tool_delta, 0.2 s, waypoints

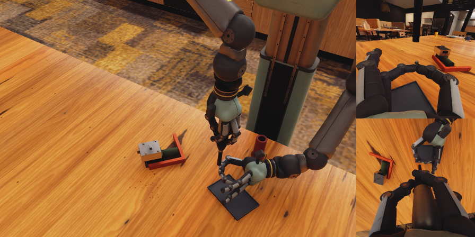R 117 657 637, -1 100 3, 66 3 -75, 25, tips 0 -9 144, 23 2 146, 0 34 146, -23 -1 145. L 132 834 632, -99 0 -12, -12 0 99, 0, tips 0 9 129, 23 -78 145, 0 -6 131, -23 -89 140. Base. Camera 1679, 0 69 73, 100 0 0

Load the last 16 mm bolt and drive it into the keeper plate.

R502502513499500509485t500519489i500500500m500473492r500501500 L500500500t500494497i500500499m500509495r500499500 B500500500
